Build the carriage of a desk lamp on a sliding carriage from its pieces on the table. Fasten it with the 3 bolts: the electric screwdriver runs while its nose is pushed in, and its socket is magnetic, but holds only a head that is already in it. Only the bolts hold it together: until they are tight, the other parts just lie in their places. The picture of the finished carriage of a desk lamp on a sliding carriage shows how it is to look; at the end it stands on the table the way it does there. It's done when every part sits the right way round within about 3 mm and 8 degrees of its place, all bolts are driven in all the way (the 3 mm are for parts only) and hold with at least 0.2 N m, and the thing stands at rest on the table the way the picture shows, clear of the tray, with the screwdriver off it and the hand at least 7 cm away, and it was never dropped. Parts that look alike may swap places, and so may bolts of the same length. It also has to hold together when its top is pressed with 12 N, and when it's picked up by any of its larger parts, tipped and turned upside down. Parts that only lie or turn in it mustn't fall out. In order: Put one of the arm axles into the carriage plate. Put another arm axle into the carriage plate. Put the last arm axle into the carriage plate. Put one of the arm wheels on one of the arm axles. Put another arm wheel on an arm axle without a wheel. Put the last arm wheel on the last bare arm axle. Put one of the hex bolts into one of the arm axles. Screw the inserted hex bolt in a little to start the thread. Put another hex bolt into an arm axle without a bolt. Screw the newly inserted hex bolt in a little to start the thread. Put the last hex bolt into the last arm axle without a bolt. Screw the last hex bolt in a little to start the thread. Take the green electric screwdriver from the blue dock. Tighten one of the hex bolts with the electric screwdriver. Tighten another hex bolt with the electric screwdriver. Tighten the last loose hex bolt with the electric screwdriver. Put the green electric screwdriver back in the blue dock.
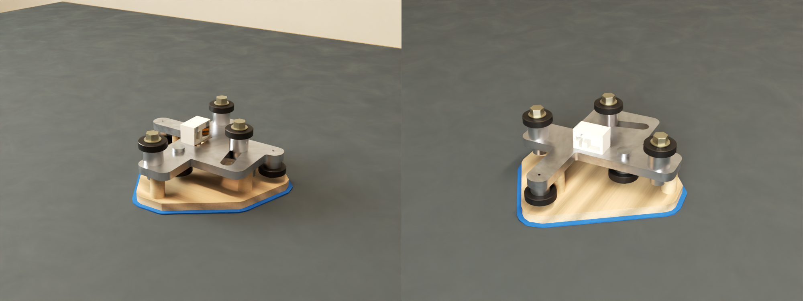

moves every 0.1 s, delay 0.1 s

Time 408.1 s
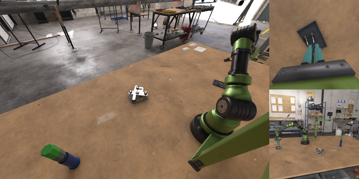C544 R678623403503600496581500558010e617531370

R499503501488500491500
R499504501487500491500
R499504501486500491500
R499504502487500490500
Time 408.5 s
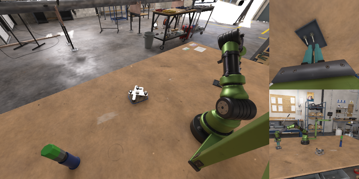C544 R678625404515596478581500558010e610538376

R498504502487500490500
R498504502487501491500
R498506502487501491500
R499508502490500493500
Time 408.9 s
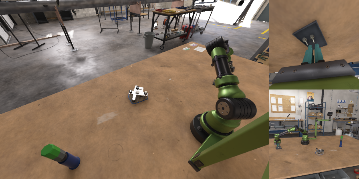C544 R677627405528587460582500558010e604548382

R500509501494500496500
R500508500
R500507500
R500505500
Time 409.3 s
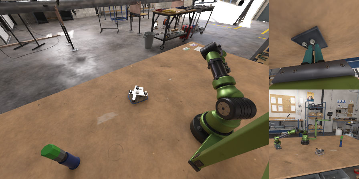C544 R677630405533582453582500558010e602555385

R500502500
hold
R500500500500500500497
R500500500500500500497
R500500500500500500497
R500500500500500500497
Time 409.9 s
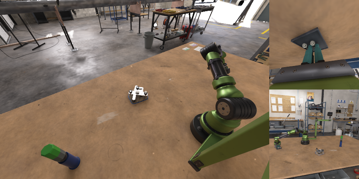C544 R677631405533582453582500558010e602556385

R500500500500500500497
hold
hold
R500500500500500500497
hold
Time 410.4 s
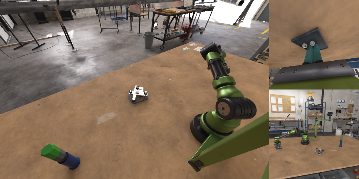C544 R677631405533582453582500558005e602556385

hold
R500500500500500500504
hold
R500499500
R500492500
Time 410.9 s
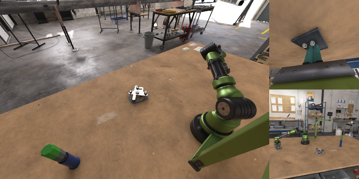C544 R677631405533582453582500558005e602556385

R501484501
R503490503
R505503505
R504511504
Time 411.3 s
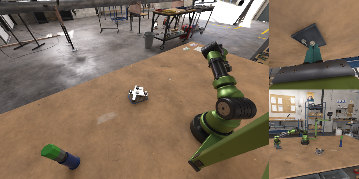C544 R678627406533582453582500558005e603554385

R502511501
R501507500
R500503500500500500515
R500501500500500500506
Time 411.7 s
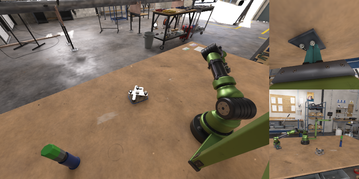C544 R679631406533582453582500557005e604557386

hold
hold
hold
hold
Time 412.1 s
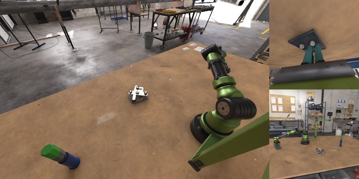C544 R679631406533582453582500557011e604557386

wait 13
R500499500
R499492500
R498482500502500501509
R494478499510501507500
R488480498520502514500
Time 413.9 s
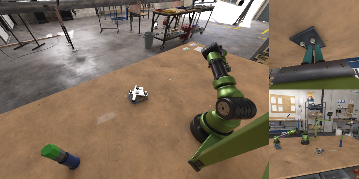C544 R678628406532583454582500558011e604554385

R483486497525502517500
R482490497527502517500
R485495498523502515500
R490498499516502511500
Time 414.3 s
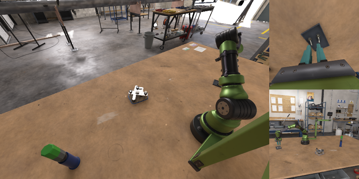C544 R672621405511598485583500555020e607534374

R494500499508501506500
R498500499503501502500
hold
R500500500500500500500
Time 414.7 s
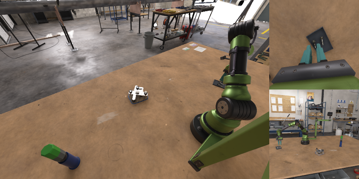C544 R669620405500600500584500554020e610528368

hold
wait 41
R500502501
R498508503
R496515506
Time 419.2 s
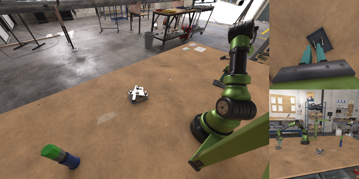C544 R669621405500600500584500554020e610528368

R495520506500499500500
R496520506
R498516504
R499510502
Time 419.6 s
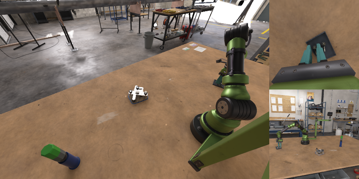C544 R667629408500600500584500554020e610532372

R500507500
R500506500
R500504500
hold
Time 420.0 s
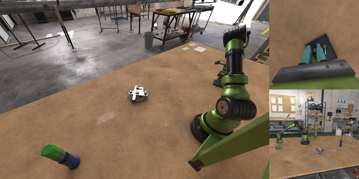C544 R667632408500600500584500554020e611533373

hold
R500500500500500500493
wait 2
R500500500500500500504
R500500500500500500495
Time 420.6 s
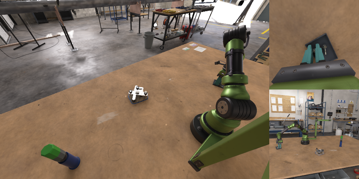C544 R667632408500600500584500554014e611534373

hold
R500500500500500500495
hold
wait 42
R500497500
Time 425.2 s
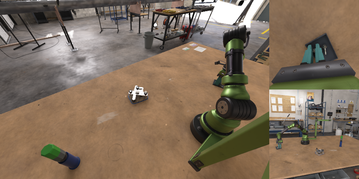C544 R667632408500600500584500554013e611534373

R499487500
R492477499501498501500
R476472499504494503500
R462474499506491504500
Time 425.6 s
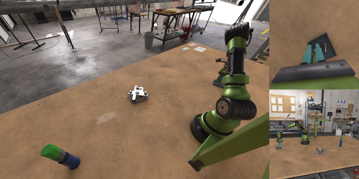C544 R664626408499600501583500556013e609530371

R452483498507489505500
R447491497507487507500
R446494497507487508500
R445494497507487508500
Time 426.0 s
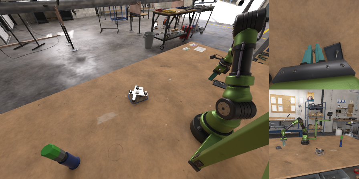C544 R644619406489599511572500570013e602518359

R445494496507487508500
R445494496506487508500
R445495497506486509500
R445495497506486510500
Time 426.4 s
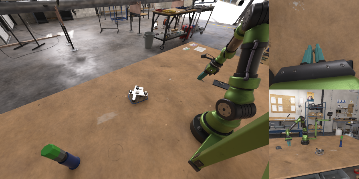C544 R620616404475595517557500582013e599511348

R446495497505486510500
R446495496505486510500
R445494496505486510500
R445494496504486511500
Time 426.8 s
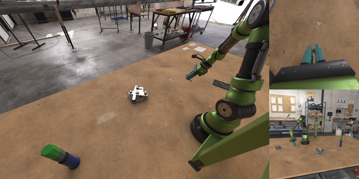C544 R596614403458589518538500592013e598508342

R445494496503486511500
R445495495503486512500
R445495495502486512500
R445495496502486512500
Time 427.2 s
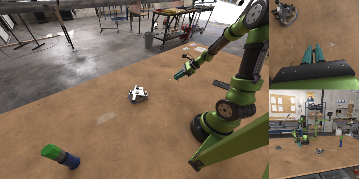C544 R575612401443581512521500598013e596508342

R445495497501486512500
R446495498501486512500
R446495498500485512500
R446495498499485512500
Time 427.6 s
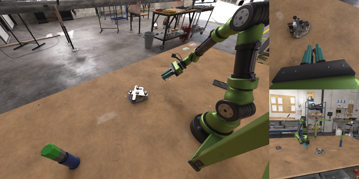C544 R549610399427568497497500600013e592511347

R446495498499486512500
R445495498498486512500
R446495498498486511500
R447496499497486511500
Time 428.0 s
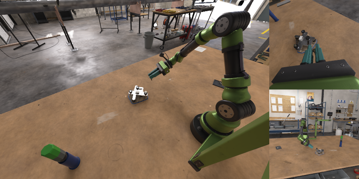C544 R525608397419555478474501597013e586518357

R448496501496486511500
R449497501496486511500
R449497501496486511500
R454499501496488509500
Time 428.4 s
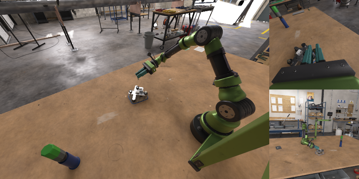C544 R502606397418539458454500589013e578531367

R466502501496491506500
R479504501497495504500
R490503501499498502500
hold
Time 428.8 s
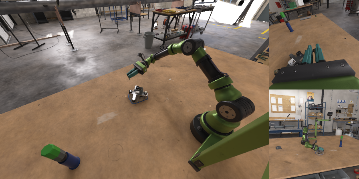C544 R489607397421530446444500583013e570545374

hold
hold
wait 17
R500500499
R501500491501500499500
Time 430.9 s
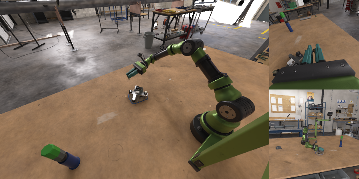C544 R489607397421530446444500583013e570546374

R502500482502500497500
R503500475503500495500
R503501473503500495500
R502501472503499495500
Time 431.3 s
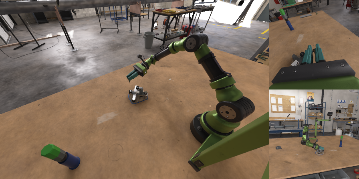C544 R490607389422536448444500583013e570539370

R502501473503499495500
R503501473503500495500
R503501474503500495500
R502503478503500496500
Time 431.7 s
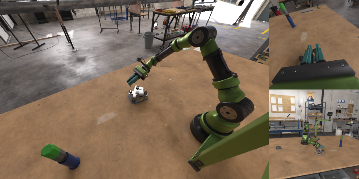C544 R491607377425543450444500583013e570530363

R501504485502500497500
R501505492
R500505497
R500505500
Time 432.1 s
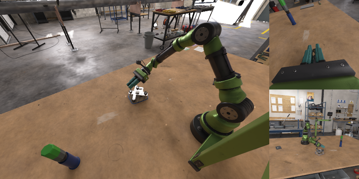C544 R492609372427547451444500583013e570526359

R500504500
R500503500
R499502500499500501500
R499500500499500502500
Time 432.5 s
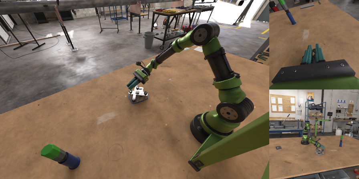C544 R492611372427547450444500583013e569527359

R500500500499500502500
R500500500499500502500
hold
R500500500499500501500
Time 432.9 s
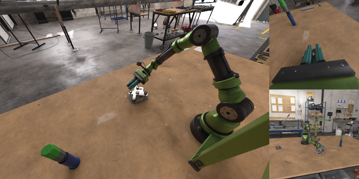C544 R492611372426544450444500583013e570528361

R500500500499500501500
R500500500499500502500
R500499500498500503500
R502499501496500505500
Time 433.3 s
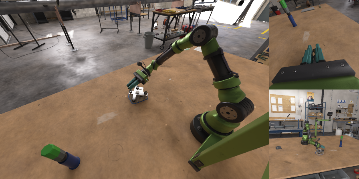C544 R492611372425542449444500583013e570529362

R503499502494500508500
R505499503492500513500
R506499504490500516500
R504500504492500513500
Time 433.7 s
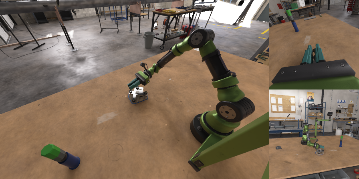C544 R493610373420525446444500583013e572534367

R502502502495500507500
hold
R501502500500500500500
hold
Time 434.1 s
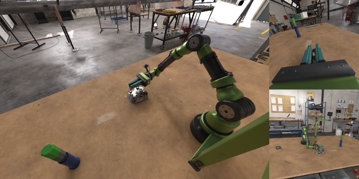C544 R494610374418512444444500583013e575540373

hold
hold
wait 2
R500501499
R500498499
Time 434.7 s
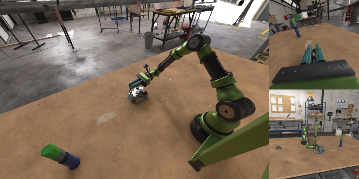C544 R494610374418512444444500583013e575540373

R500495499501499498500
R498495499504500495500
R497497498506500491500
R497498497507500489500
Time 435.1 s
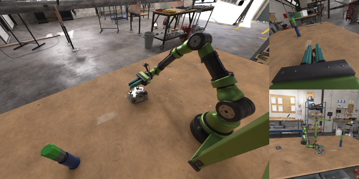C544 R494608373418517445444500583013e574537371

R497498497508500488500
R497499497508500488500
R497500498507500489500
R497501498506500491500
